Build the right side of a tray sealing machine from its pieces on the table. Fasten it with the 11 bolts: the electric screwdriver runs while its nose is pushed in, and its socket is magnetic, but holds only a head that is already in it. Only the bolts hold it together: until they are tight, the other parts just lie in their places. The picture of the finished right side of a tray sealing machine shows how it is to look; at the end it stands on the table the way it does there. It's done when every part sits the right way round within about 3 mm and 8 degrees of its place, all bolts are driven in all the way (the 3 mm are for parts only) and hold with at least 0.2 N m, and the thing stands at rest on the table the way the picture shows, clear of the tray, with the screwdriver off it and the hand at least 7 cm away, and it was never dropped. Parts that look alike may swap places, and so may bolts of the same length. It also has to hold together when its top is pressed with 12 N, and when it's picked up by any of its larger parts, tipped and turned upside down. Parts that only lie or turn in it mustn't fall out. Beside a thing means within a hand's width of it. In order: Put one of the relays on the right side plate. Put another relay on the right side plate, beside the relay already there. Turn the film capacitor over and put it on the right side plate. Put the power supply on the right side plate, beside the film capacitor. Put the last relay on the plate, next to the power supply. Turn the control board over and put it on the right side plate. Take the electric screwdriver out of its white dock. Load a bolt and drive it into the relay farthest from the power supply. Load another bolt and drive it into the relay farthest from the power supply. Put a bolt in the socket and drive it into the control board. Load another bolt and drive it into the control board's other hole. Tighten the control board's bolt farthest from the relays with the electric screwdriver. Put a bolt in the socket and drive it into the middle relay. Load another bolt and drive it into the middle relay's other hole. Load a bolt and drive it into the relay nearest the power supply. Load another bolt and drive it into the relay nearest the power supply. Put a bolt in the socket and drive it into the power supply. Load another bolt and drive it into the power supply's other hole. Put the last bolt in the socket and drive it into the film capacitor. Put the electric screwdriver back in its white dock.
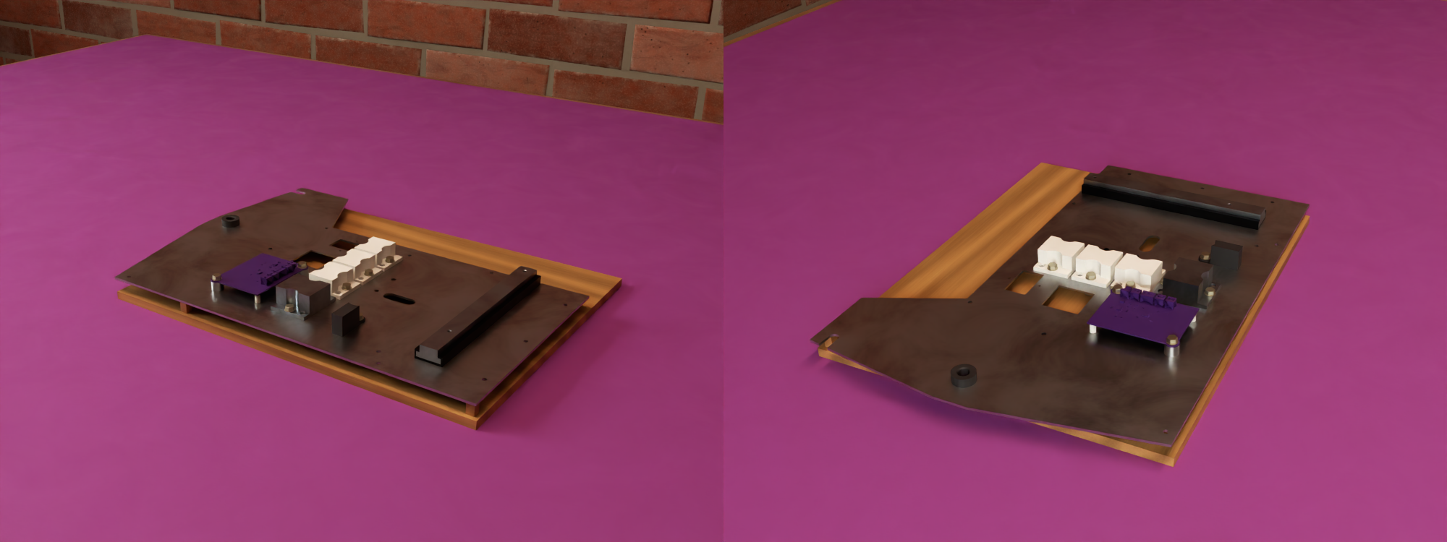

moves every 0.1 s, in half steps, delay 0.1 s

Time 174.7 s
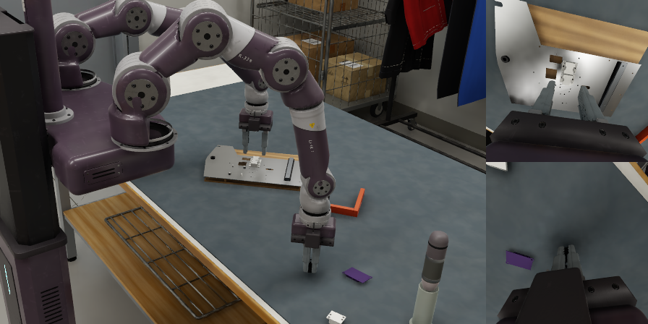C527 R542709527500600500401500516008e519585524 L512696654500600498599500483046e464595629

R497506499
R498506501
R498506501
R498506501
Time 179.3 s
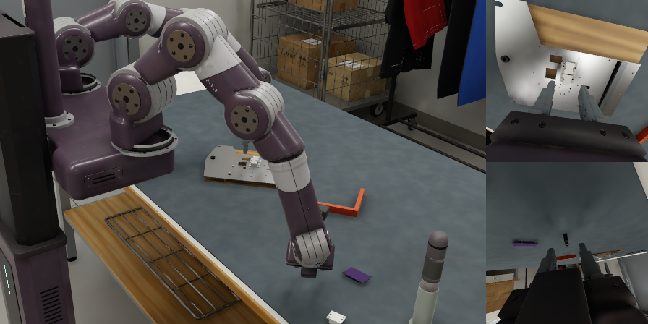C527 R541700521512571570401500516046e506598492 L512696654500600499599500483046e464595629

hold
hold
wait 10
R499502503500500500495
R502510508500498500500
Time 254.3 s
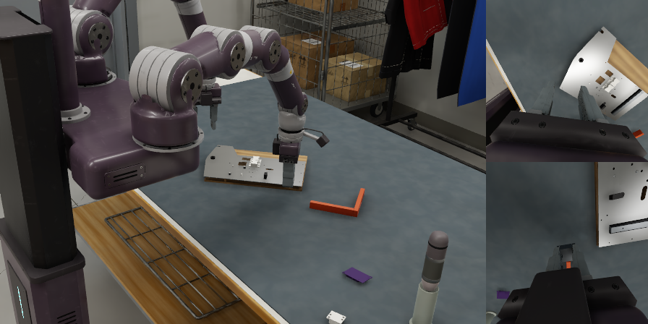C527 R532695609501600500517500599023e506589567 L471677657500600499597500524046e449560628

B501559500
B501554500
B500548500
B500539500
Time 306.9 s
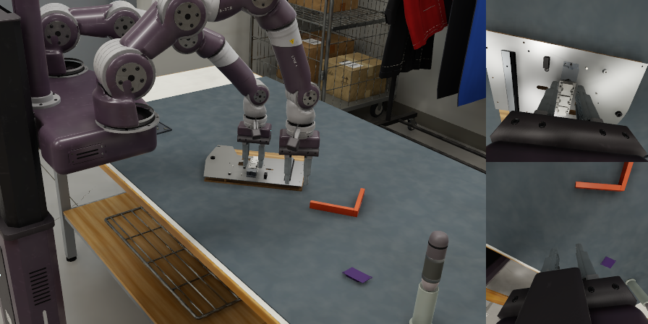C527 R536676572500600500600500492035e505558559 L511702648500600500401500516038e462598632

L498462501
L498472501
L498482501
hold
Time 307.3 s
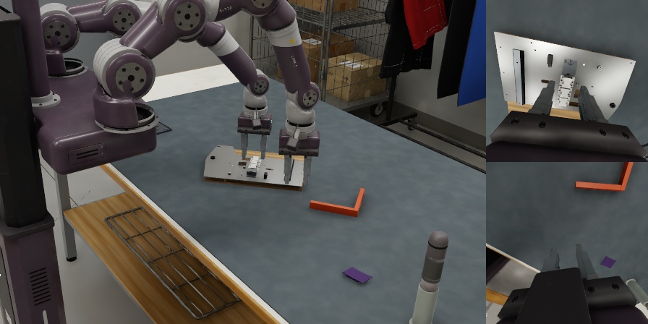C527 R536676572500600500600500492035e505558559 L511696648500600500401500516046e462592632

hold
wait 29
R497498499500500500503
R504504489503504497500
R513510476507510492509
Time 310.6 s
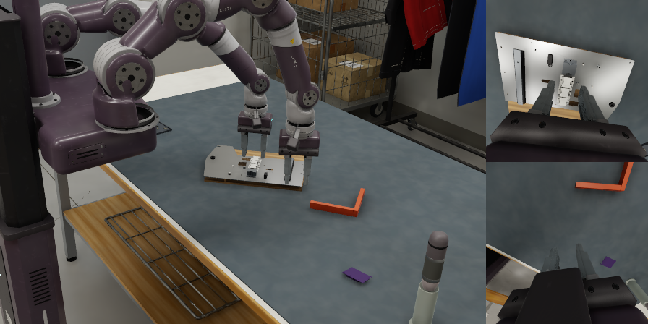C527 R536676572500600500600500492038e505558559 L511696648500600500401500516046e462592632

R525518460513518490500
R538526443520526486510
R545528431523530483500
R548528423525532482509
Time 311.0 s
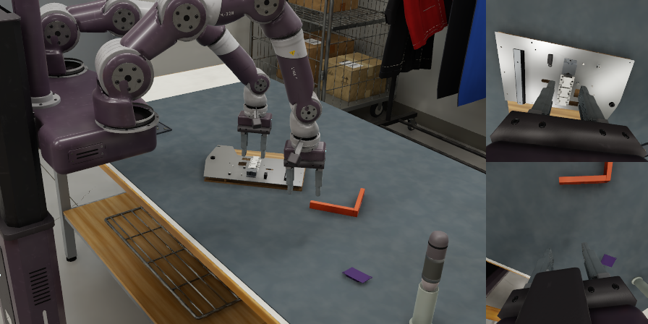C527 R542681564508599509598494479057e508561550 L511696648500600500401500516046e462592632

R548528423527532483500
R546526424527532483510 L496498500
R545524426528532485500
R545526426532530488508
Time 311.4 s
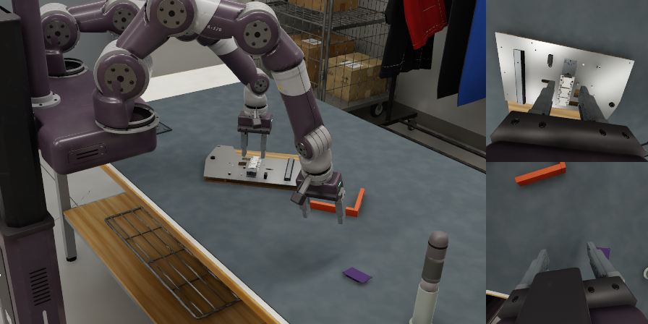C527 R553688547523594525588490454076e505573532 L511696648500600500401500516046e462592632

R546528428532528488500
R545526431530526488500
R539526440523518492500
R528528452513510494500
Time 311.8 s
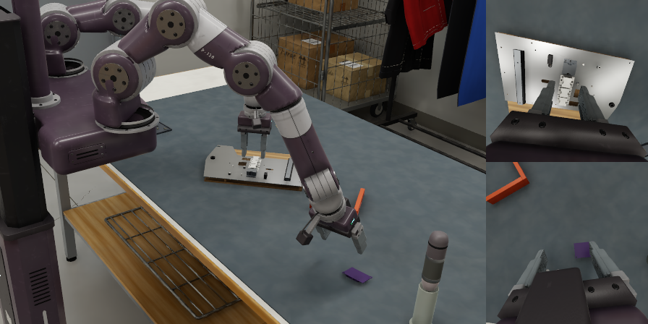C527 R564695530538583540575498434084e504591514 L511696648500600500401500516046e462592632

R517522466
R508514479502502499505
R502506490
R499500498499502498497
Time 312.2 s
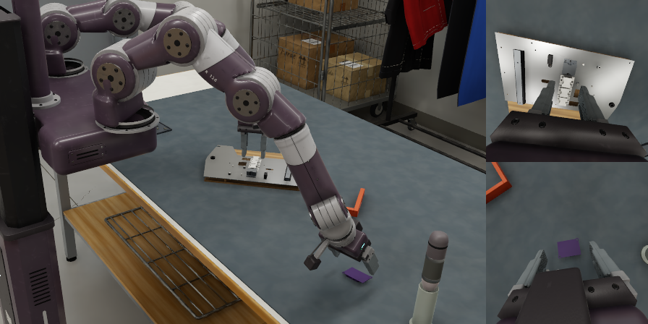C527 R568700523540581543573500432089e505597511 L511696648500600500401500516046e462592632

hold
R498496501500500500500
R498496501
hold
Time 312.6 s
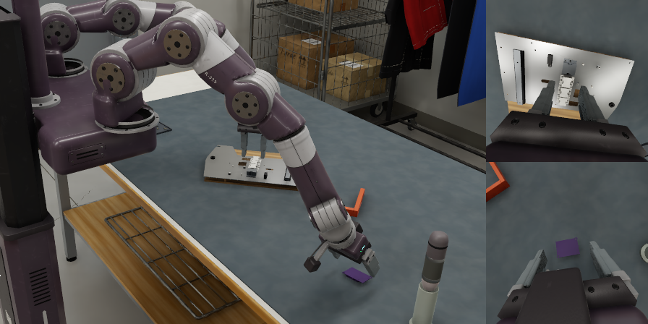C527 R568700523541581542573499431086e505597511 L511696648500600500401500516046e462592632

hold
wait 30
R499502503500500500497
R501514506
R503522507499498498500
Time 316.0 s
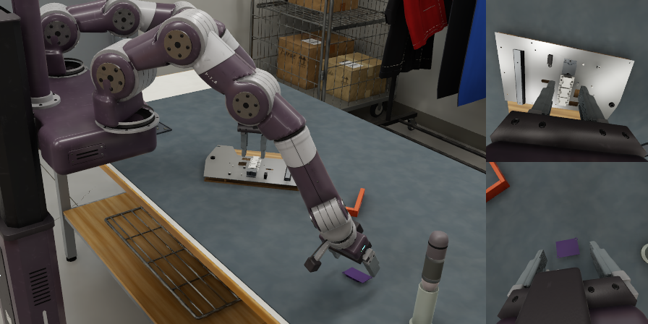C527 R568700523540581542573500431086e505597511 L511696648500600500401500516046e462592632

R506524508499498498500
R504524509
R503520507500500500497
R501516506
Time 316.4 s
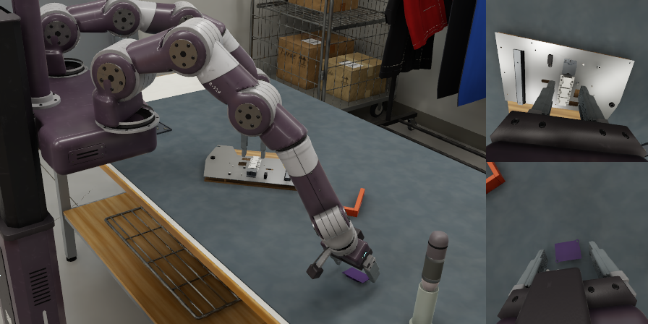C527 R569706525540581543573500432083e506604512 L511696648500600500401500516046e462592632

R500512504499500498497
R499508503
R498502501500500500497
hold
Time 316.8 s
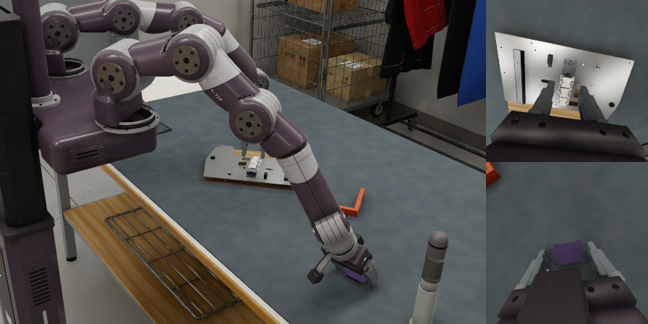C527 R570710526540581543574499432078e507607512 L511696648500600500401500516046e462592632

R500500500499500498497
hold
R500500500500502500497
hold
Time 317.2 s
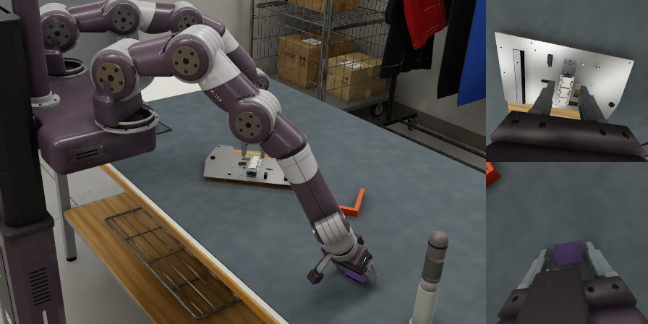C527 R570710526540581543574500432072e507608512 L511696648500600500401500516046e462592632

R500498500499500498497
hold
R498500501500500500497
hold
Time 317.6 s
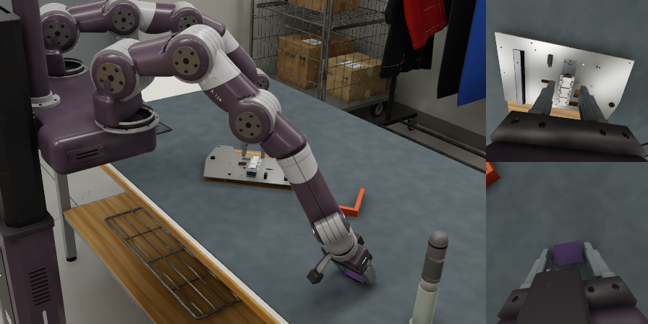C527 R570710526540581543573500432063e507608512 L511696648500600500401500516046e462592632

R498498501499500498497
hold
R500500500500500500497
hold
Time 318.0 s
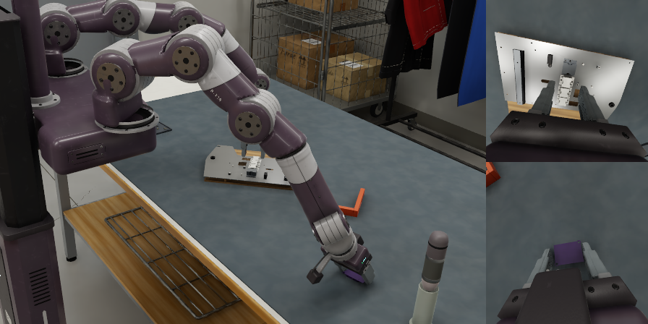C527 R570710526540581543573500432060e506608512 L511696648500600500401500516046e462592632

R500498500497500499497
hold
R498500501500500500497
hold
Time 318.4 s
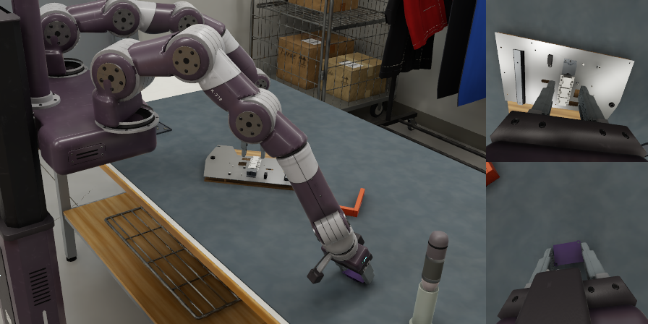C527 R570710526540581542573499432055e507607513 L511696648500600500401500516046e462592632

hold
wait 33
R498498501
R498486501
R498468501499500498500e506468499
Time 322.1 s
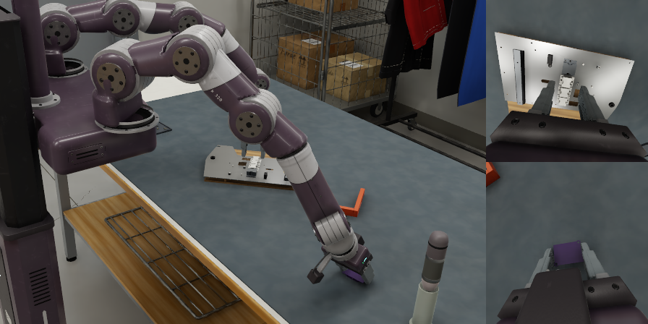C527 R570710526540581543573500432055e507607512 L511696648500600500401500516046e462592632

R498446501497498499500
R495428504496496500500
R486432513488488499500
R478446523479476497500
